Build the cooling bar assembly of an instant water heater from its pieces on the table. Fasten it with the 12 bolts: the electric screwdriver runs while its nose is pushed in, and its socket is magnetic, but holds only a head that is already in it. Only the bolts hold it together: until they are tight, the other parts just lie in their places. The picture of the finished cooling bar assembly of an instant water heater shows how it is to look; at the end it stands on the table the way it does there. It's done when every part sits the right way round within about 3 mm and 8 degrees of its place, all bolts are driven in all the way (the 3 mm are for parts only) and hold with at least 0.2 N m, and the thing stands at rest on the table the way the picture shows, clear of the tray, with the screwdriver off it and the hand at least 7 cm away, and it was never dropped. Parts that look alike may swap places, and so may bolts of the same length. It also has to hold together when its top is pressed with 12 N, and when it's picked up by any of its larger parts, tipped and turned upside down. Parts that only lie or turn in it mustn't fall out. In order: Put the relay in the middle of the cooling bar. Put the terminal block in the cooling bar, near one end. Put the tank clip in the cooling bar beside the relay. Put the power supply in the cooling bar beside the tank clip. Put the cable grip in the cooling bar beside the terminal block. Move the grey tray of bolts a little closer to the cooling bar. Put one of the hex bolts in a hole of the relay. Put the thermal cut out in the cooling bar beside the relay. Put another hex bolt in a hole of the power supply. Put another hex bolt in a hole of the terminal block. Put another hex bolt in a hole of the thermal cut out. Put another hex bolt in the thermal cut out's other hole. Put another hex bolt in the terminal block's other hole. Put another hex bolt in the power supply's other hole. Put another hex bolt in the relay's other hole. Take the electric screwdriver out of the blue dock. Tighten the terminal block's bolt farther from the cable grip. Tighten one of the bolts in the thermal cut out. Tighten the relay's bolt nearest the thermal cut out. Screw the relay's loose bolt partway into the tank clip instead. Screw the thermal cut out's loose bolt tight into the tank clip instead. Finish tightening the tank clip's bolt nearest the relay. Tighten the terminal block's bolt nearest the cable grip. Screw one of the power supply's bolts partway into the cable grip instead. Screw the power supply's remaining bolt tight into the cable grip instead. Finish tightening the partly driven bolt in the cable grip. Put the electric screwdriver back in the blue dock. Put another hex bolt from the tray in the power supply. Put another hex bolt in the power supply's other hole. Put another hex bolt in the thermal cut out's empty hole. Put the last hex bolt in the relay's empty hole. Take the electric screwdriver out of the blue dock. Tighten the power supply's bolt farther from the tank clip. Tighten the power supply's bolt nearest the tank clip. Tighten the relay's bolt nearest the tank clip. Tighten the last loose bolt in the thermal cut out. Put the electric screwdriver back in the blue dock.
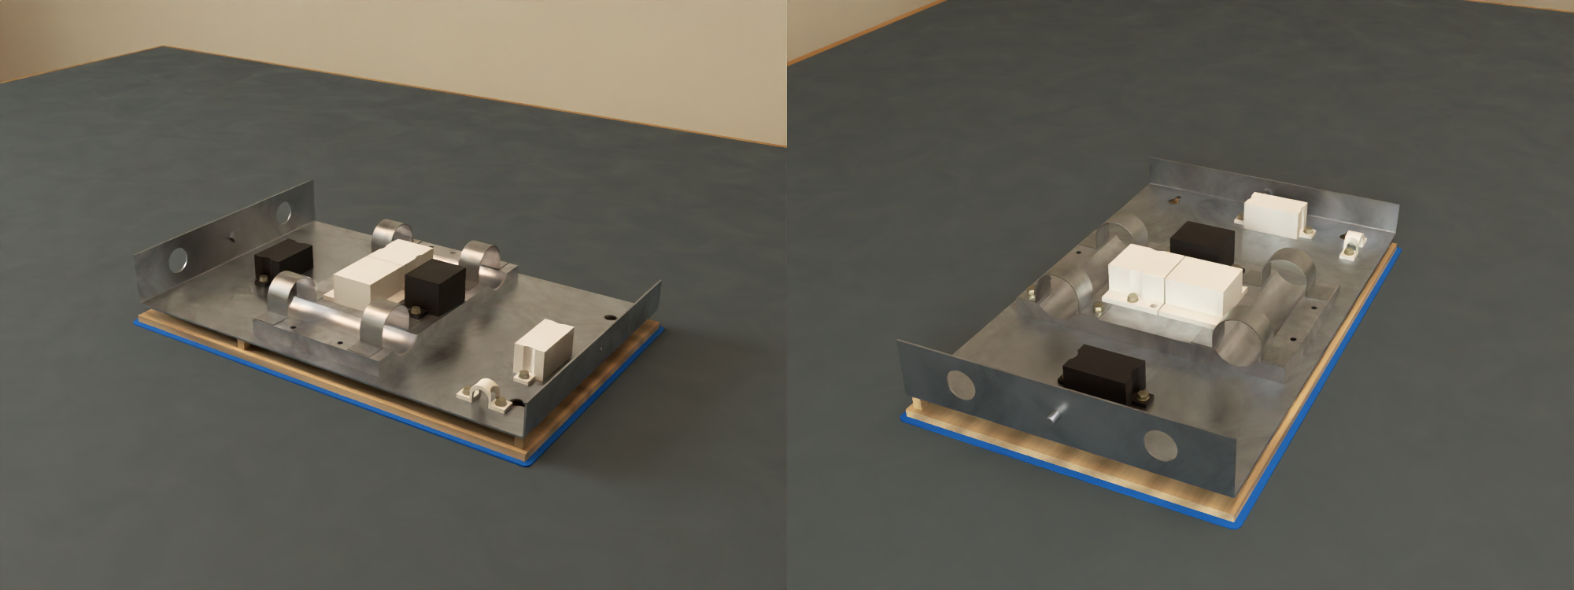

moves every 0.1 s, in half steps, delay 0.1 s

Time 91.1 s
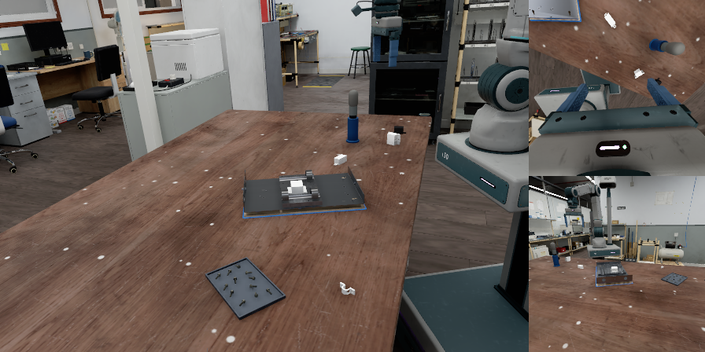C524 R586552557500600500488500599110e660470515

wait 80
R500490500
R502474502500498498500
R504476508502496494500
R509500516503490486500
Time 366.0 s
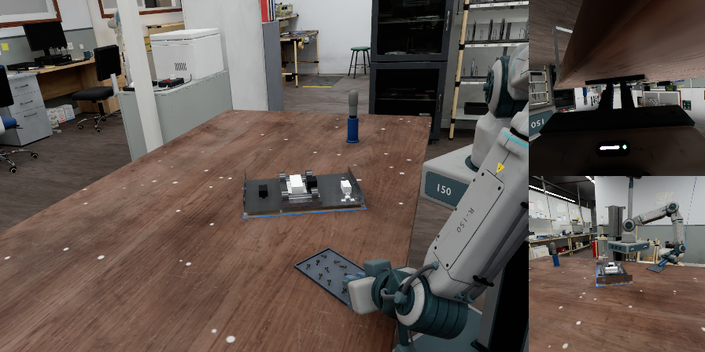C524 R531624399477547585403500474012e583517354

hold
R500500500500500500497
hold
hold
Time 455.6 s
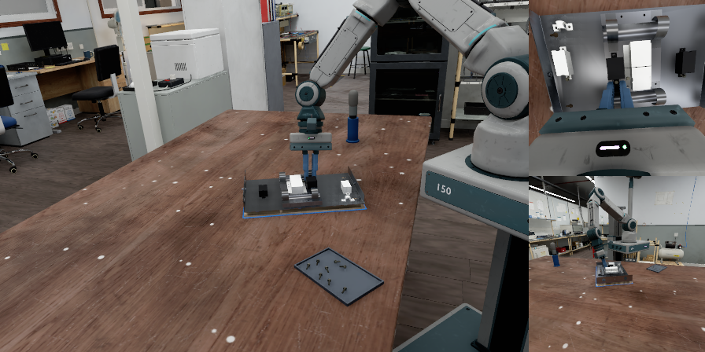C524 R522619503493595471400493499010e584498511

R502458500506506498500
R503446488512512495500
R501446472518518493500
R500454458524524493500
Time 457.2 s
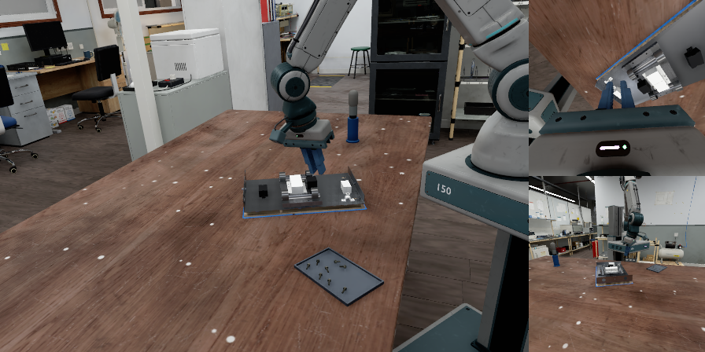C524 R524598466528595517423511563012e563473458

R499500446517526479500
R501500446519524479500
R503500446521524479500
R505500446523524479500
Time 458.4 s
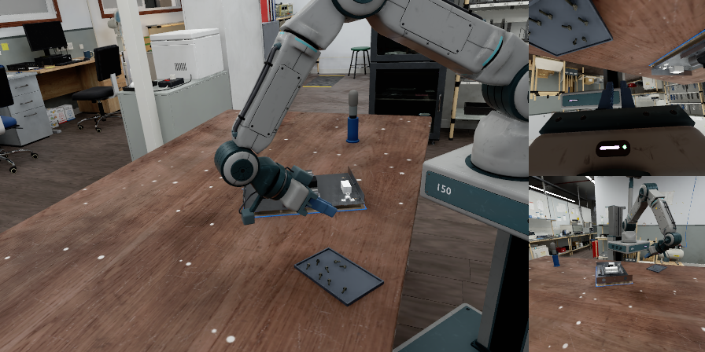C524 R525605428578558523471501596012e535501431

R501560440505520482500
R502556460503512488500
R501548478502508494500
R502536490
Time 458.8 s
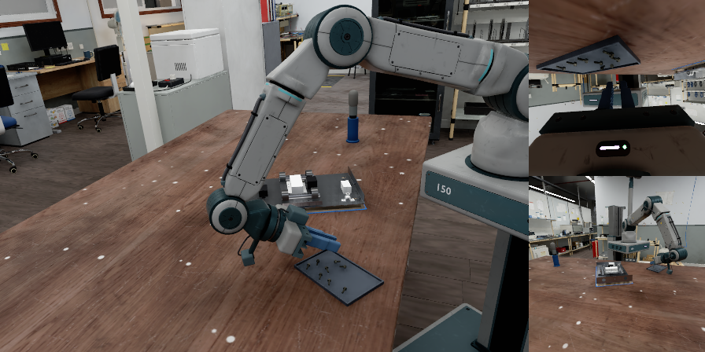C524 R526617416587548515482500598012e528520426

R500524496
R500512498500500500500
hold
hold
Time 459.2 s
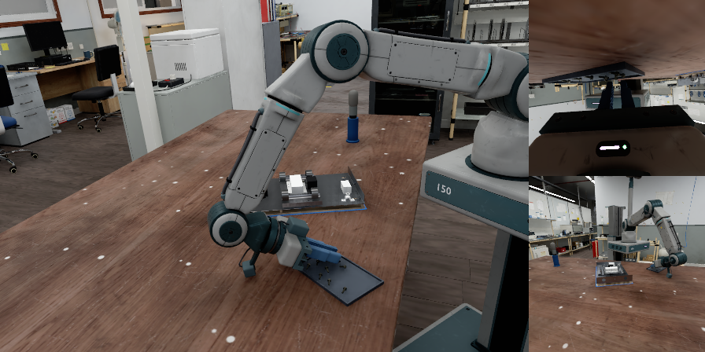C524 R526622416587547514484500599012e526525425

hold
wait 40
R502502502500506500500
R502504502500512500500
R502508502e497508518
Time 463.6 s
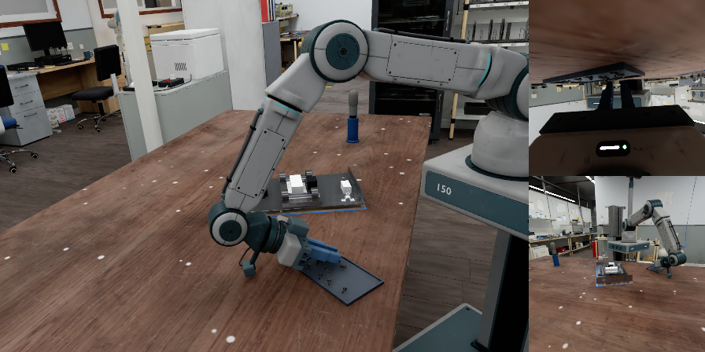C524 R526622416587547512487500599012e526525426

R502510500
R500510500
R500506500
hold
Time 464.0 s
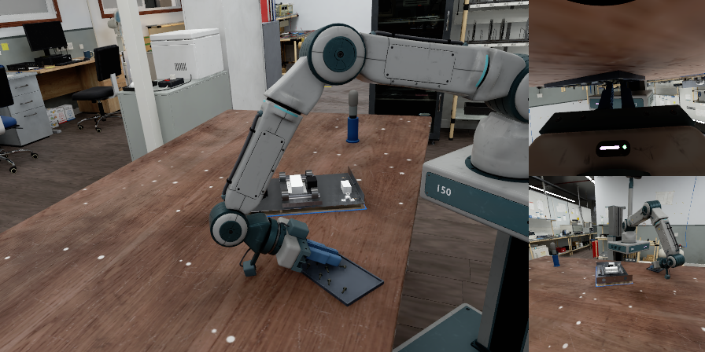C524 R526624416588547510489500599012e526526428

hold
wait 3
R500502500500500500497
hold
R500502500500500500497
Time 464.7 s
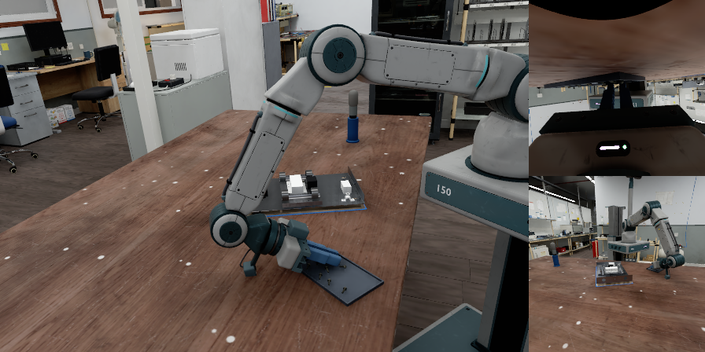C524 R526624416588547510489500599009e525527428

hold
R500500500
R500490500
R500476500
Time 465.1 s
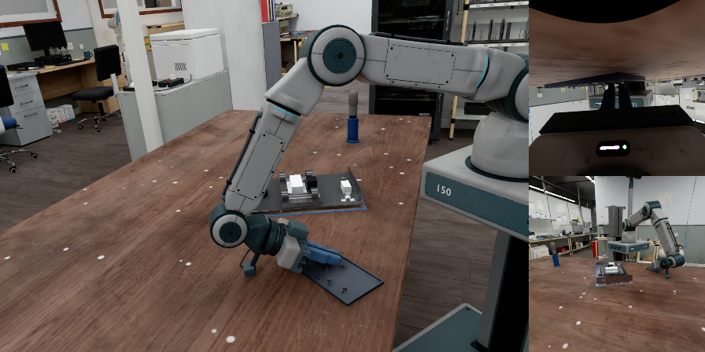C524 R526624416588547510489500599006e525527428

R500472500
R500478500
R502488502
hold
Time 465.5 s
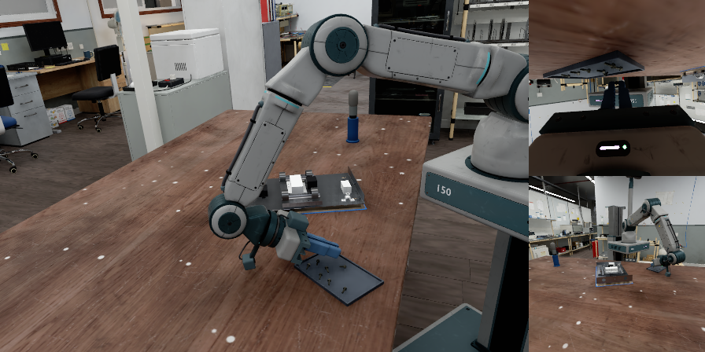C524 R526619416588547510489500599006e526523428

R500498500
hold
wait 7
R500504500
R500514500
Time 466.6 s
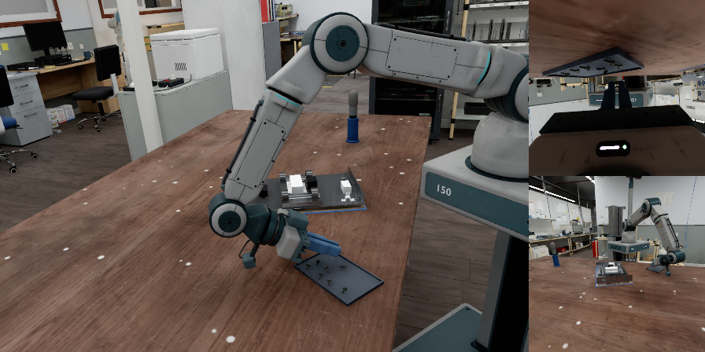C524 R526618416588547510489500599006e527522428

R500520500
R500520500
R500516500
R500510500
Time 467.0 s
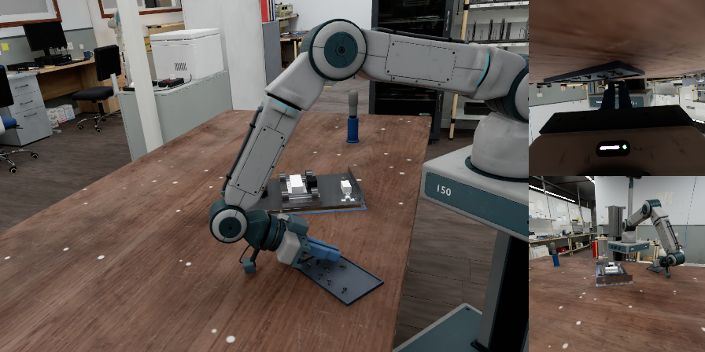C524 R526622416588547510489500599006e526525428

R500506500
hold
hold
hold
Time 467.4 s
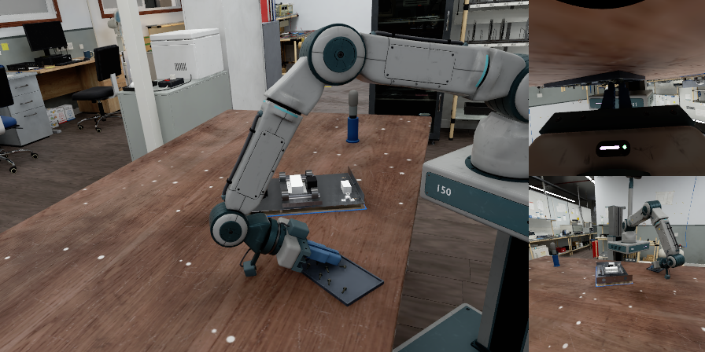C524 R526623416588547510489500599006e526527428

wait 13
R500500500500500500506
hold
hold
hold
R498494498500504500500
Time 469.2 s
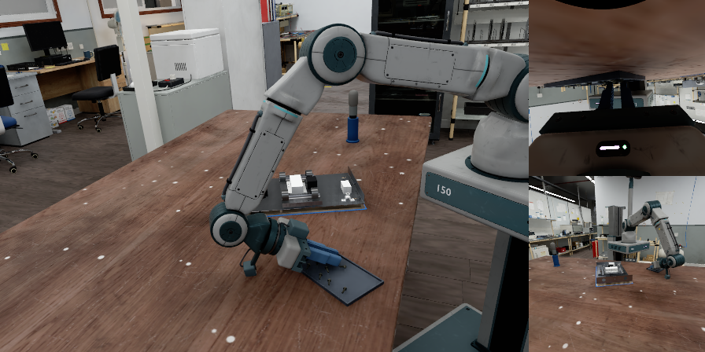C524 R526623416588547510489500599012e526527428

R498484498500512502500
R496482498500522504500
R496488498498530504500
R496494496500536502500
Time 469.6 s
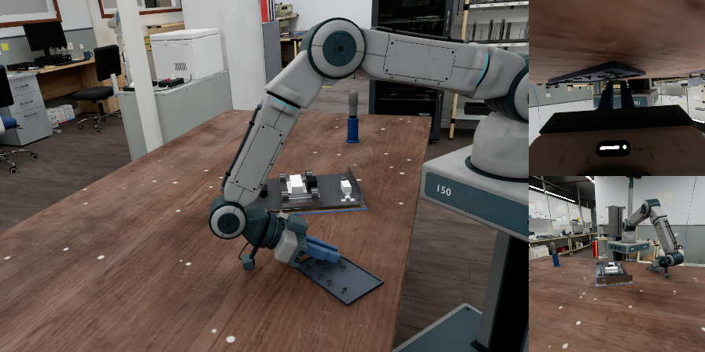C524 R525621415588548502497500600012e526524430

R496494496500538502500
R496494494502538502500
R496494494502538504500
R494496494502538506500
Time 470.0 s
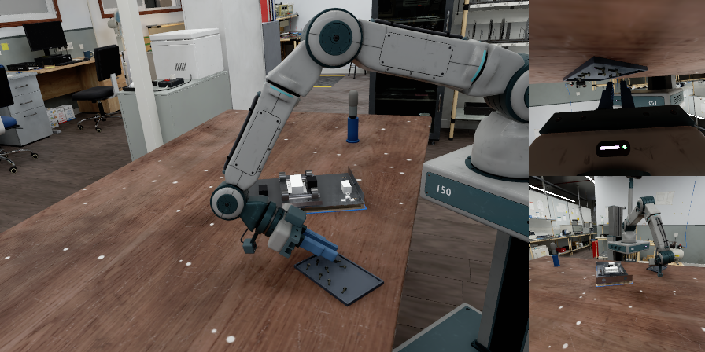C524 R525620415584550479524499597012e527520438

R494494496502538508500
R496494496504536508500
R496494496502536506500
R496496496500538504500
